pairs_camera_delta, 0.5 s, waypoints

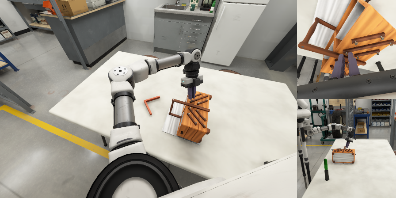R 248 -13 647, 16 89 43, 92 -29 25, 11. Base. Head -16 49. Camera 669, 0 -65 -76

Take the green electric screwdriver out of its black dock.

position x=+1 y=-7 z=-13 rotation rx=+16.5 ry=-5.2 rz=+4.5 | base forward=+0 left=+0 turn_left=+0.0 | head pan=+0.1 tilt=+0.0
